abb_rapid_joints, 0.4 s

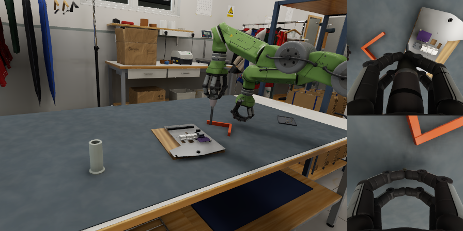R joints -22 34 33 18 27 -97 30, 630 9 29, 9 -1 -100, 93 37 8, 0, tips 19 -7 130, 18 6 130, -18 5 130, -18 -6 130. L joints 8 9 81 19 54 -141 -35, 572 272 200, 0 1 -100, -16 99 1, 1, tips 22 6 142, 18 -11 144, -18 -9 144, -18 16 145. Torso joints 688. Base. Camera -128 909 404, 81 -50 -31, -51 -86 6
T_ROB_R: MoveAbsJ [-21.7,34.3,33.1,17.7,26.8,-96.9,29.8], vmax, fine, tool0;
T_ROB_R: g_MoveTo 0.0;
T_ROB_R: Set_thumb [18.6,-6.7,129.7];
T_ROB_R: Set_index [18.4,6.0,130.2];
T_ROB_R: Set_middle [-18.4,5.3,130.3];
T_ROB_R: Set_ring [-18.4,-6.1,130.2];
T_ROB_L: MoveAbsJ [8.4,9.1,81.4,19.0,54.4,-141.0,-35.0], vmax, fine, tool0;
T_ROB_L: g_MoveTo 0.6;
T_ROB_L: Set_thumb [21.7,6.0,142.2];
T_ROB_L: Set_index [18.4,-10.6,143.7];
T_ROB_L: Set_middle [-18.4,-9.3,143.7];
T_ROB_L: Set_ring [-18.4,16.2,144.9];
Set_torso [688.0];
Set_base [0.0,0.0,0.0];

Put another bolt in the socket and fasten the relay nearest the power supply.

T_ROB_R: MoveAbsJ [-21.6,32.6,38.1,17.6,28.8,-101.3,31.5], vmax, fine, tool0;
T_ROB_R: g_MoveTo 0.5;
T_ROB_R: Set_thumb [18.6,0.7,124.5];
T_ROB_R: Set_index [18.4,-6.9,121.2];
T_ROB_R: Set_middle [-18.4,-8.4,121.5];
T_ROB_R: Set_ring [-18.4,7.1,121.8];
T_ROB_L: MoveAbsJ [8.4,9.2,81.5,18.9,54.5,-141.1,-34.9], vmax, fine, tool0;
T_ROB_L: g_MoveTo 0.0;
T_ROB_L: Set_thumb [18.4,-4.4,136.8];
T_ROB_L: Set_index [18.4,12.4,131.0];
T_ROB_L: Set_middle [-18.4,11.9,130.9];
T_ROB_L: Set_ring [-18.4,-11.1,130.9];
Set_base [0.0,-0.1,0.0];
